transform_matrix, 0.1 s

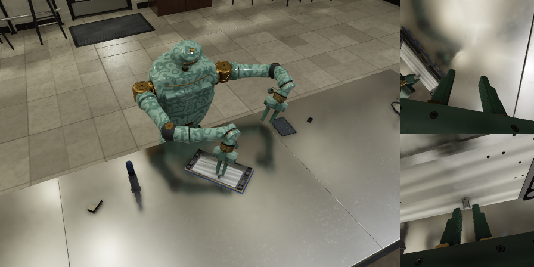R 647 -32 45, 31 -40 -86, 79 61 0, 19. L 507 321 150, 7 -46 -88, 31 85 -42, 40. Base. Camera 1471 -488 1192, -67 29 -68, 41 91 -2
right matrix: -0.529 0.791 0.307 0.647 0.681 0.612 -0.401 -0.032 -0.505 -0.003 -0.863 0.045; gripper: 0.019
left matrix: -0.947 0.313 0.073 0.507 0.246 0.851 -0.464 0.321 -0.207 -0.421 -0.883 0.150; gripper: 0.040
base: 0.000 0.000 0.000

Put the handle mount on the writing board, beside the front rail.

right matrix: -0.536 0.785 0.310 0.641 0.690 0.619 -0.376 -0.036 -0.487 0.012 -0.873 0.068
left matrix: -0.987 0.021 0.161 0.508 -0.041 0.927 -0.372 0.362 -0.157 -0.374 -0.914 0.142
